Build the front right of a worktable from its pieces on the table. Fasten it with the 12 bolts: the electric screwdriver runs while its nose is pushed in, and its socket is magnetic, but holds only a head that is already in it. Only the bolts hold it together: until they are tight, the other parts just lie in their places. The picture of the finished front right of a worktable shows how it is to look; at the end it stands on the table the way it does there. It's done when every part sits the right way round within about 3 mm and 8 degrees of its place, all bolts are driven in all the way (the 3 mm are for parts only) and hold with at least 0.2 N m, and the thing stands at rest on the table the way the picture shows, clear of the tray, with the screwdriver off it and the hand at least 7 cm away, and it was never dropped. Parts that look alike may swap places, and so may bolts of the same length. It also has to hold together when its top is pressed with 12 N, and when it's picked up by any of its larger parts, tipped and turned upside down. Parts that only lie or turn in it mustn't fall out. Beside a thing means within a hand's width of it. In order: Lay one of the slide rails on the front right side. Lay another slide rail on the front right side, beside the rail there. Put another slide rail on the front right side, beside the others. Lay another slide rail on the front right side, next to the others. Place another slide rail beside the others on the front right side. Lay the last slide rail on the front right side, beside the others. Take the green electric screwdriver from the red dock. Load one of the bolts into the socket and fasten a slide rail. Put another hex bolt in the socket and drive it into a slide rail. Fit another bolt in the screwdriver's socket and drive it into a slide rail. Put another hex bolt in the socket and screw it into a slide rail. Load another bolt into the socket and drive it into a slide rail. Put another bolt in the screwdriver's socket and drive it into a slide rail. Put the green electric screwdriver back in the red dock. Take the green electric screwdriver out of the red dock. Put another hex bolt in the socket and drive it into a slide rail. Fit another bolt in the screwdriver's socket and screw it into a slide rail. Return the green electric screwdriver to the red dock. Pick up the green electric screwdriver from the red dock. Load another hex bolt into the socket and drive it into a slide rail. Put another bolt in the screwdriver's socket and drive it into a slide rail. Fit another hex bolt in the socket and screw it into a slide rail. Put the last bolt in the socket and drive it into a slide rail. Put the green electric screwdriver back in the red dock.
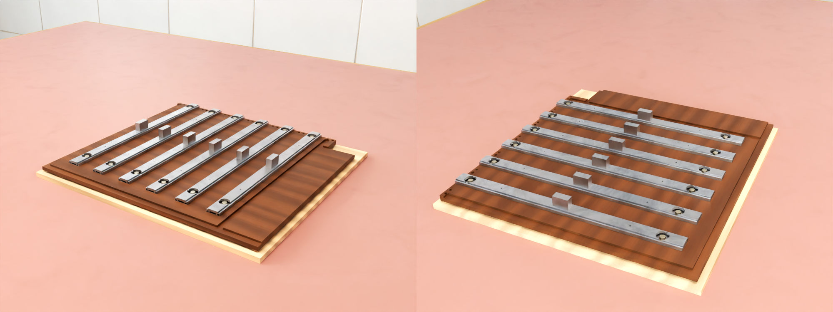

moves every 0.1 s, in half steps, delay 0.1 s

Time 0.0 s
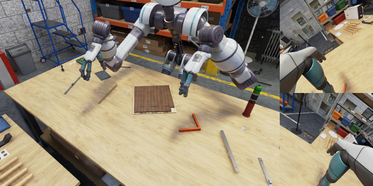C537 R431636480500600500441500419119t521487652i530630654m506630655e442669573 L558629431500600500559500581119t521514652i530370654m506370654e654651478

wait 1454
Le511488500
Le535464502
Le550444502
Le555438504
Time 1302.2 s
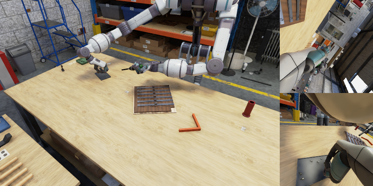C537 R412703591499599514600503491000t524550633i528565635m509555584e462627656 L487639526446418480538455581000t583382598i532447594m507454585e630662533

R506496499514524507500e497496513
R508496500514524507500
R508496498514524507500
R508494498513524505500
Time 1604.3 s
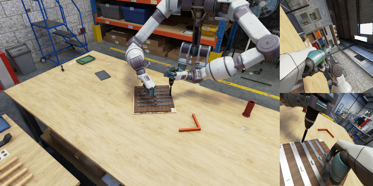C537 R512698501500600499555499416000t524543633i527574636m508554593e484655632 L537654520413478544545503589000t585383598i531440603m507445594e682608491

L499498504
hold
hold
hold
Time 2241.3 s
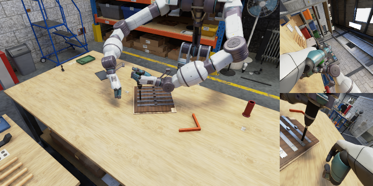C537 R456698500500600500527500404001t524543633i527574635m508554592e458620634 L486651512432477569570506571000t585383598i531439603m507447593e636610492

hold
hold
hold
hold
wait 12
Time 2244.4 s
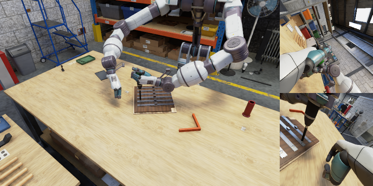C537 R456698500500600500527500404001t524543633i527574635m508554592e458620634 L486651512432477569570506571000t585383598i531439603m507447593e636610492

hold
hold
hold
hold
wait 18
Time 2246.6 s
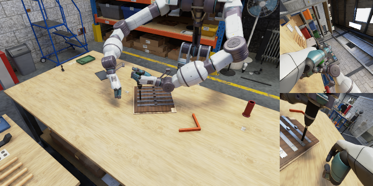C537 R456698500500600500527500404001t524543633i527574635m508554592e458620634 L486651512432477569570506571000t585383598i531439603m507447593e636610492

hold
hold
hold
hold
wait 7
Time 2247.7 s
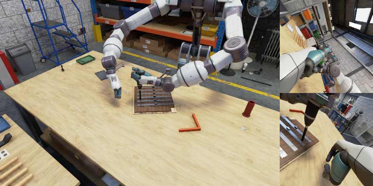C537 R456698500500600500527500404001t524543633i527574635m508554592e458620634 L486651512432477569570506571000t585383598i531439603m507447593e636610492

hold
hold
hold
hold
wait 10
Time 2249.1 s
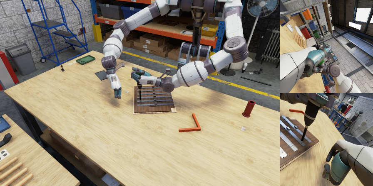C537 R456698500500600500527500404001t524543633i527574635m508554592e458620634 L486651512432477569570506571000t585383598i531439603m507447593e636610492

hold
hold
hold
hold
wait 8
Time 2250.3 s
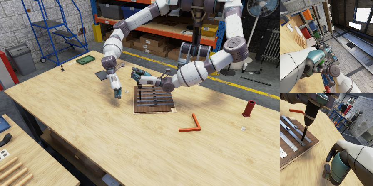C537 R456698500500600500527500404001t524543633i527574635m508554592e458620634 L486651512432477569570506571000t585383598i531439603m507447593e636610492

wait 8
L500500502
L498502502
L498504502
L500506502498500500500e494500499
L502506502498502500500
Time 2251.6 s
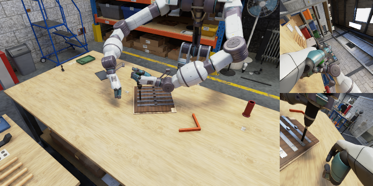C537 R456698500500600500527500404001t524543633i527574635m508554592e458620634 L486652512432477569570506571000t585383598i531439603m507447593e636610492

L502504502
L500500500500504498500
L502502502498506498500
L502502502498506500500
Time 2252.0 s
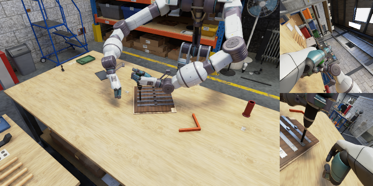C537 R456698500500600500527500404001t524543633i527574635m508554592e458620634 L486653512433477570571506570000t585383598i531439603m507447593e635610492

L502502500498504498500
L502502502500504498500
L502498502498506498500
L502500502
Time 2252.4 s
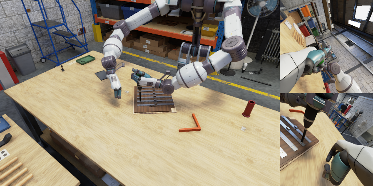C537 R456698500500600500527500404001t524543633i527574635m508554592e458620634 L487654512435477573574506567000t585383598i531439603m507447593e633609492

L502500502498504500500m500499495
L502504502500506500500
hold
L500498500498504498500
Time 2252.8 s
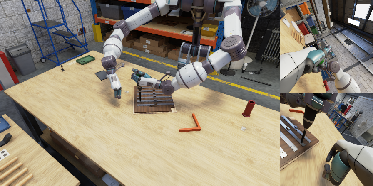C537 R456698501500600500527500404001t524543633i527574635m508554592e458620634 L488654513438477575576506564000t585383598i531439603m507447593e632608492

L501500504498504498500
L500500502
L500502502
hold
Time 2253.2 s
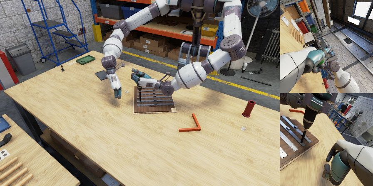C537 R456698500500600500527500404001t524543633i527574635m508554592e458620634 L488655513440477577578506563000t585383598i531439603m507447593e631607492

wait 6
L500500500
L500502502
hold
L498500502
hold
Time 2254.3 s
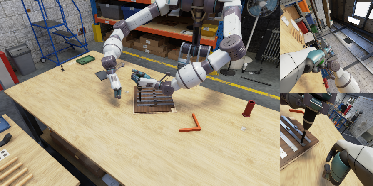C537 R456698501500600500527500404001t524543633i527574635m508554592e458620634 L488655513440478577578507563000t585383598i531439603m507447593e631608492

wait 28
L500500500
L500502500
L500506500
L500508502
L498510502
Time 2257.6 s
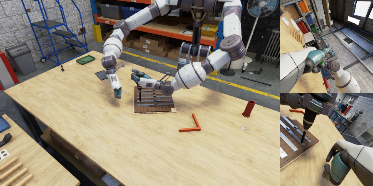C537 R456698501500600500527500404001t524543633i527574635m508554592e458620634 L487655514440478577578507563000t585383598i531439603m507447593e630608492

hold
L500506498
L502506498
hold
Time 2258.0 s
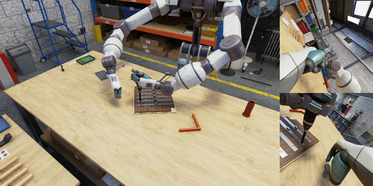C537 R456698501500600500527500404001t524543633i527574635m508554592e458620634 L487656514440479577578507562000t585383598i531439603m507447593e630608492

hold
hold
L502506498
hold
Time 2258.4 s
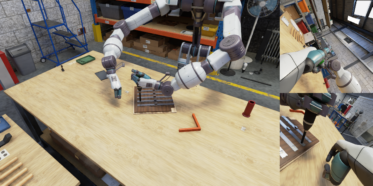C537 R456698501500600500527500404001t524543633i527574635m508554592e458620634 L487656514440479577578507563000t585383598i531439603m507447593e630608492

L502506500
hold
L502502500
L502500498
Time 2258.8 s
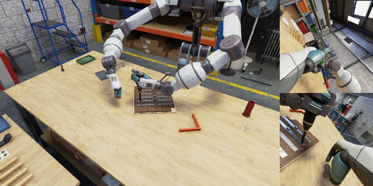C537 R456698501500600500527500404001t524543633i527574635m508554592e458620634 L487656514440479577578507563000t585383598i531439603m507447593e630608492

L503498495
L503498495
hold
hold
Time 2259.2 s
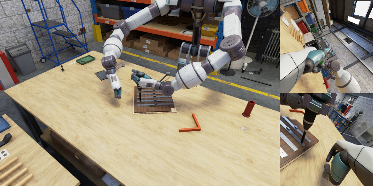C537 R456698501500600500527500404001t524543633i527574635m508554592e458620634 L488656513440478577578507563000t585383598i531439603m507447593e631608492

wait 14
L500502500
L498504502
L497508503
L498510500
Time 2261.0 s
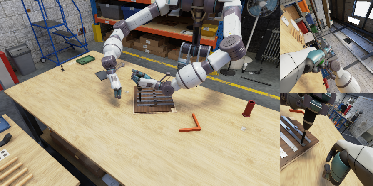C537 R456698501500600500527500404001t524543633i527574635m508554592e458620634 L488656513440478577578507563000t585383598i531439603m507447593e631608492

L500510500
L500508502
hold
hold
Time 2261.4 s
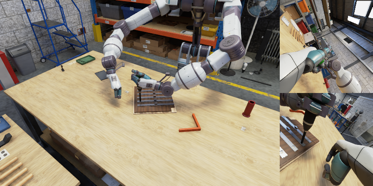C537 R456698501500600500527500404001t524543633i527574635m508554592e458620634 L487657514440479577578507563000t585383598i531439603m507447593e630608492

hold
hold
hold
hold
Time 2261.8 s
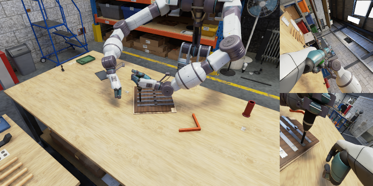C537 R456698501500600500527500404001t524543633i527574635m508554592e458620634 L487657514440479577578507563000t585383598i531439603m507447593e630608492

L502504500
hold
hold
hold
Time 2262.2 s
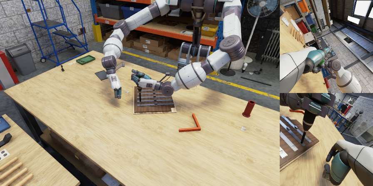C537 R456698501500600500527500404001t524543633i527574635m508554592e458620634 L487657514440479577578507563000t585383598i531439603m507447593e630608492

hold
L500506500
hold
hold
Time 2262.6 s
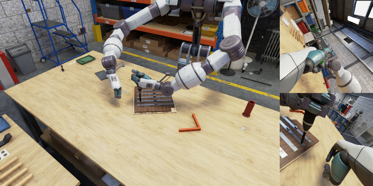C537 R456698501500600500527500404001t524543633i527574635m508554592e458620634 L487657514440479577578507563000t585383598i531439603m507447593e630609492

L500504500m500500495
hold
hold
hold
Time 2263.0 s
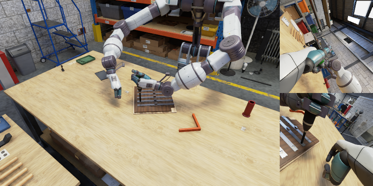C537 R456698501500600500527500404001t524543633i527574635m508554592e458620634 L487657514440479577578507563000t585383598i531439603m507447593e630609492

L500502498
L502498498
L503496497
L503496497
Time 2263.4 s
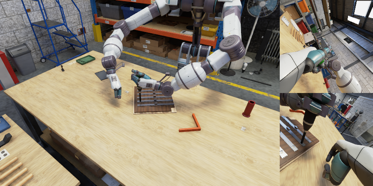C537 R456698501500600500527500404001t524543633i527574635m508554592e458620634 L487656514440479577578507563000t585383598i531439603m507447593e630608492

hold
hold
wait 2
Li500501496
hold
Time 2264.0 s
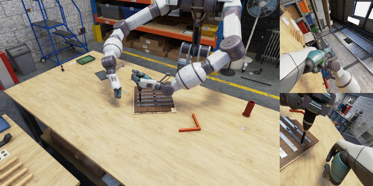C537 R456698500500600500527500404001t524543633i527574635m508554592e458620634 L488656513440478577578507563000t585383598i531439603m507447593e631608492

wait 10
L500502500
L498506502
L499508504
L498510502
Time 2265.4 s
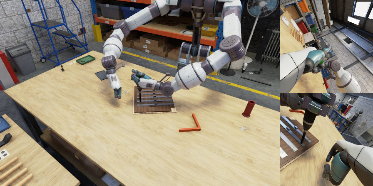C537 R456698501500600500527500404001t524543633i527574635m508554592e458620634 L487656513440478577578507563000t585383598i531439603m507447593e630609492

L498510500
hold
L500506502
hold
